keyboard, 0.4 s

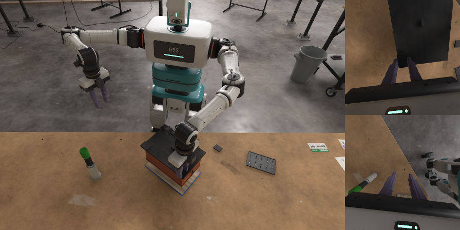R -334 728 771, 0 100 0, 64 0 77, 42. L 55 811 448, 0 100 1, 63 -1 77, 31. Base. Camera 1767, 1 72 69, 100 -2 0

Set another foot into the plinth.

L> d1 z11
